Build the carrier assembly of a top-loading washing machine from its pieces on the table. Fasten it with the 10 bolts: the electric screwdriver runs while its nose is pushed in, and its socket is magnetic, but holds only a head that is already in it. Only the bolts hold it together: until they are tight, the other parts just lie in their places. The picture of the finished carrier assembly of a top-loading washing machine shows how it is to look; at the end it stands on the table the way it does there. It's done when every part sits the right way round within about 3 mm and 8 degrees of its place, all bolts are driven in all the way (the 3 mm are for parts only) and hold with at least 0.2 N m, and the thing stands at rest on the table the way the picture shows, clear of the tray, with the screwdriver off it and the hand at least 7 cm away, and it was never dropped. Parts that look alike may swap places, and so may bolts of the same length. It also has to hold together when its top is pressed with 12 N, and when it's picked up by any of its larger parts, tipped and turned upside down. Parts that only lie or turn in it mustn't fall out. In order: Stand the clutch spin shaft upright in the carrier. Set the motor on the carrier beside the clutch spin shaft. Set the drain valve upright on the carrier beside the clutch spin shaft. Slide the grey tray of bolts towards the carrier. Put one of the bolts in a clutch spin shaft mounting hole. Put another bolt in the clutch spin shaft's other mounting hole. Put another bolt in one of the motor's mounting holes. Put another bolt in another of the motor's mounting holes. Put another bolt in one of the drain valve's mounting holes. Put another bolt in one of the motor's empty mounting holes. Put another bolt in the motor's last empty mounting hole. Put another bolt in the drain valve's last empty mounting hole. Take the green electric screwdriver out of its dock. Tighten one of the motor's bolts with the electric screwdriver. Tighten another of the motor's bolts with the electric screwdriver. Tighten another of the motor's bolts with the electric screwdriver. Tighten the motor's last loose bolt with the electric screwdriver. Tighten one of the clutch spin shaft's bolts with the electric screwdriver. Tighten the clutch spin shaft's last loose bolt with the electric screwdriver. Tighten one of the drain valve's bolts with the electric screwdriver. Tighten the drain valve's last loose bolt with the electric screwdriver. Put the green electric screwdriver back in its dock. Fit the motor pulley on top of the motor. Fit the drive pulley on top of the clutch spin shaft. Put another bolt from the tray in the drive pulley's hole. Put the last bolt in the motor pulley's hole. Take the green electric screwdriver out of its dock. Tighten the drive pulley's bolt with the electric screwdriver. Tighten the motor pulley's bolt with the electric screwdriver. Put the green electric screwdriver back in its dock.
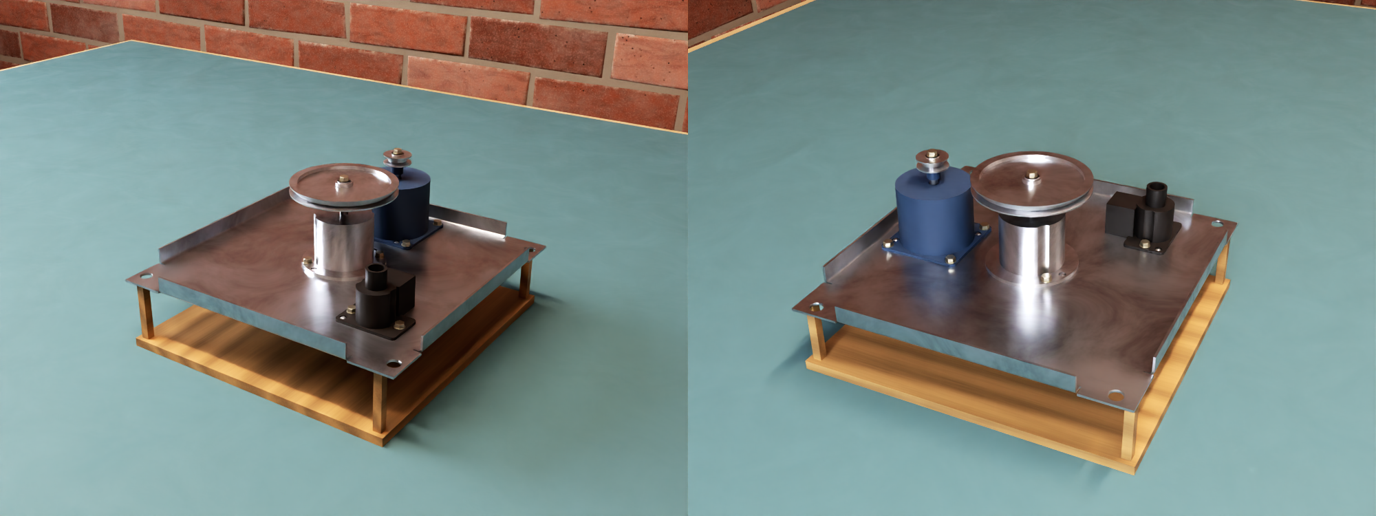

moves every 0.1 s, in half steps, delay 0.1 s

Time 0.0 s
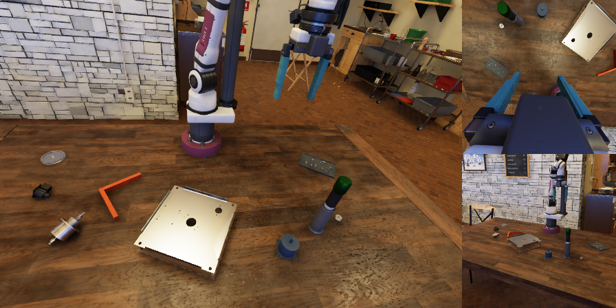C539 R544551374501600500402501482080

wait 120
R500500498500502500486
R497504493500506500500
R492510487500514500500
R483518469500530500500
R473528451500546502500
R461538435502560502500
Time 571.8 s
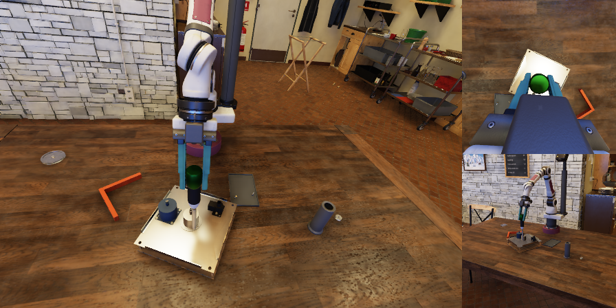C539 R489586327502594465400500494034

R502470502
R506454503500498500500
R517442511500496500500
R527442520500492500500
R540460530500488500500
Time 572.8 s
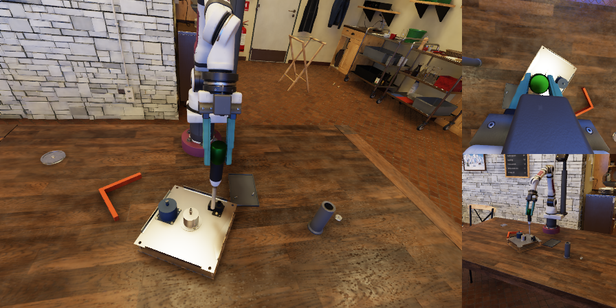C539 R501577337506594465402499482034

R507528507
R504514503
R500506502
hold
R500498500
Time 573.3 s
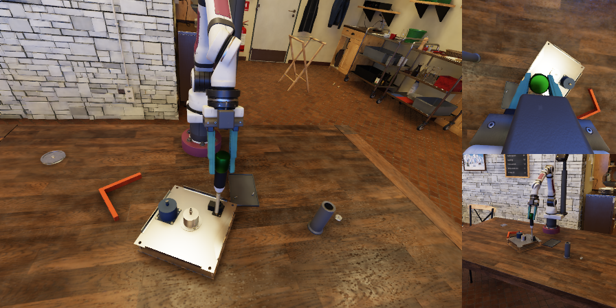C539 R503585339507594466402500480034

hold
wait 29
R500502502
R502506502
R502508502
R502508502
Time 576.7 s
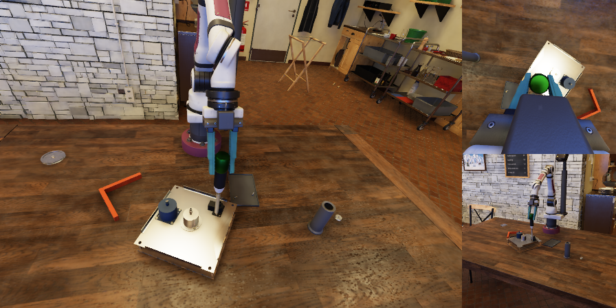C539 R503585339507594466402500479034

R500508502
R500508500
R500508502
R500510502
hold
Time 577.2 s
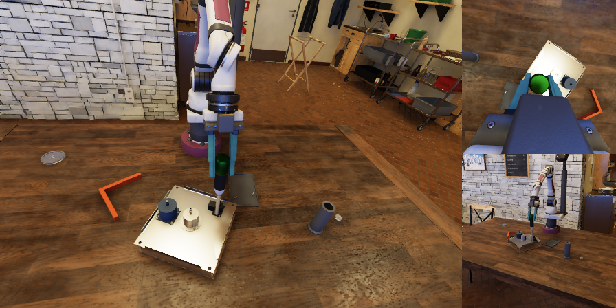C539 R503587339507594466402500479034

R500508500
R500508502
R500508502
hold
R500508500
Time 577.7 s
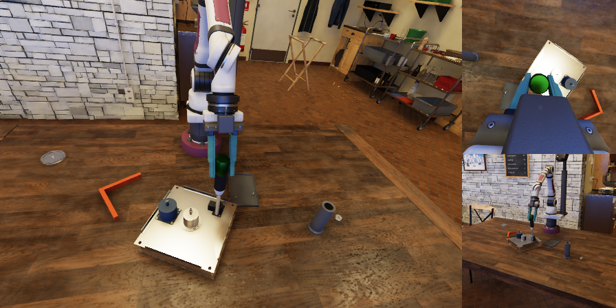C539 R503588339507594466402500479034

hold
hold
hold
hold
hold
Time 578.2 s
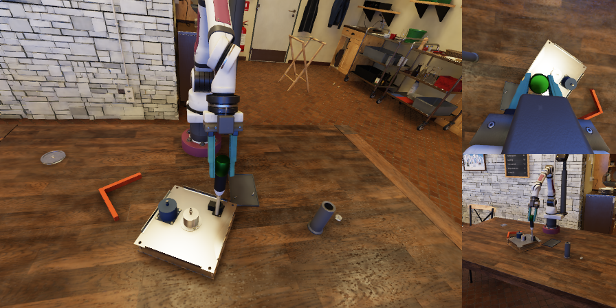C539 R503588339507594466402500479034

hold
hold
hold
hold
hold
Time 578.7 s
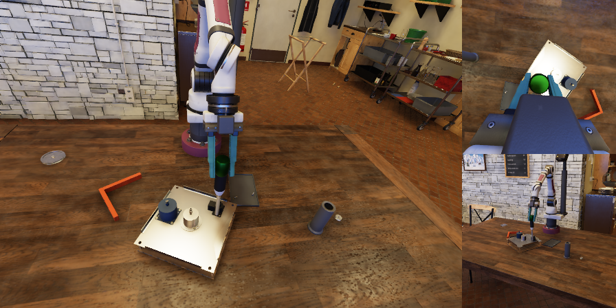C539 R503588339507594466402500479034

hold
hold
hold
hold
hold
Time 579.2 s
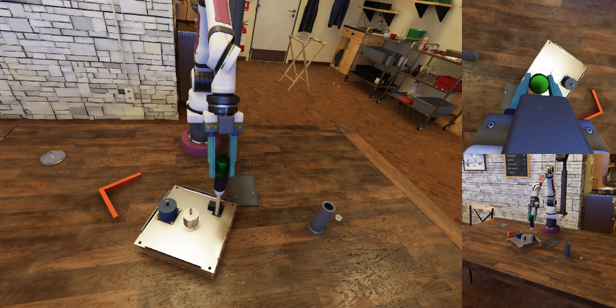C539 R503588339507594466402500479034

hold
hold
hold
R500506502
hold
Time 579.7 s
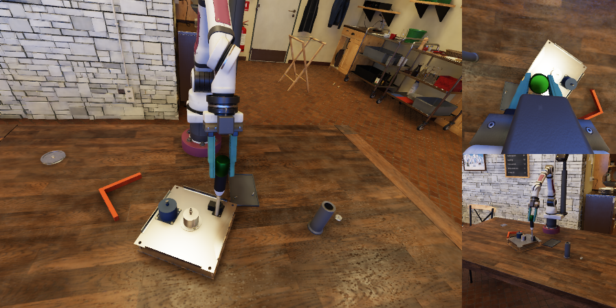C539 R503588339507594466402500479034

R500506502
hold
hold
R498506500
hold
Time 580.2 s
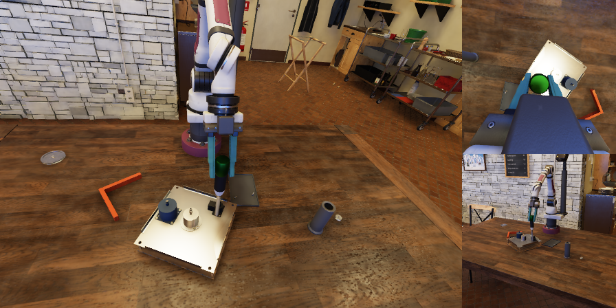C539 R503588339507594466402500479034

R500506502
R500506502
hold
R498506502
hold
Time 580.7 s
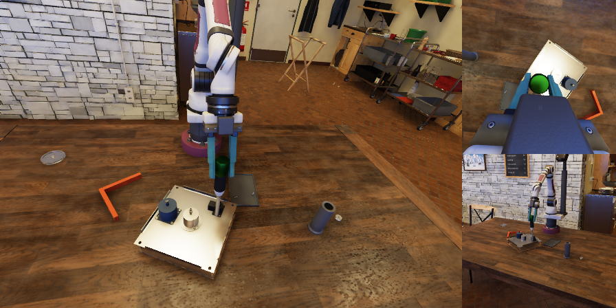C539 R503588339507594466402500479034

R500508502
hold
hold
hold
hold
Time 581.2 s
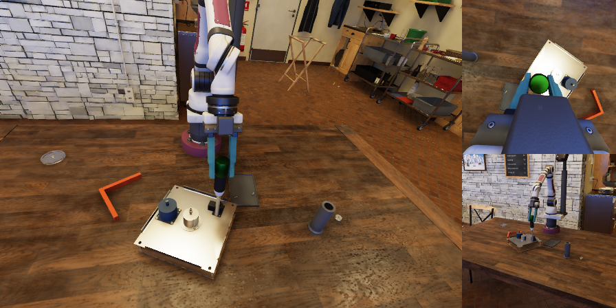C539 R503589339507594466402500479034

hold
hold
hold
hold
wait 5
R500500502
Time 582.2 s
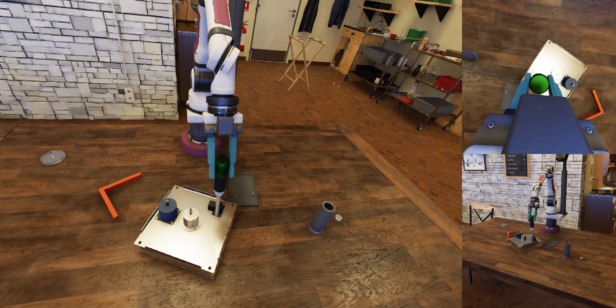C539 R503589339507594466402500479034

R500494502
R500490500
R498486500
hold
R500494500
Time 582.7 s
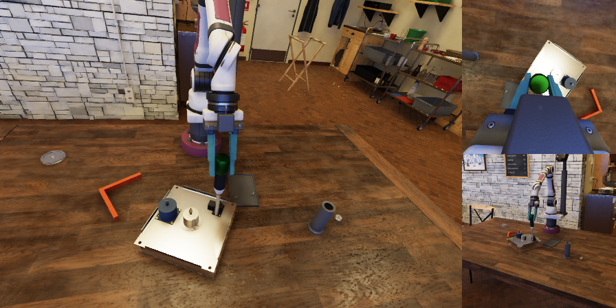C539 R503586339507594466402500479034

hold
hold
hold
hold
hold
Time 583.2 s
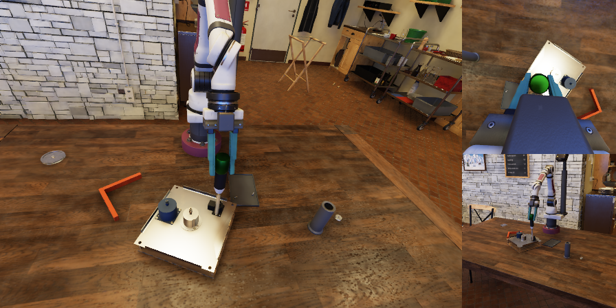C539 R503586339507594466402500480034

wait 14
R500494500
R500488500498500500500
R502472500496498499500
R505454505492498499500
R508442513490498498500
R510444524492496499500
